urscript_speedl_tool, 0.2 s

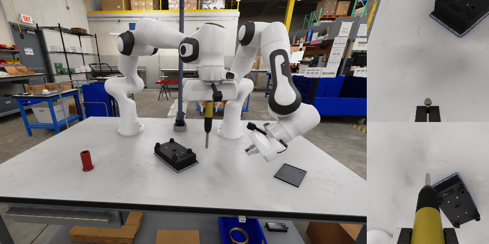R 98 169 621, 0 100 0, -99 0 -11, 30. L 278 356 624, -78 62 5, 8 1 100, 2. Camera 487, 0 34 94, 100 -1 0

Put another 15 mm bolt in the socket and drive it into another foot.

speedl(in_tool([0.024, -0.024, 0.003, 0.00, 0.00, 0.00]), a=5) # right
rq_move(253) # right
speedl(in_tool([0.127, -0.035, 0.188, 0.02, 0.74, -0.04]), a=5) # left
rq_move(255) # left
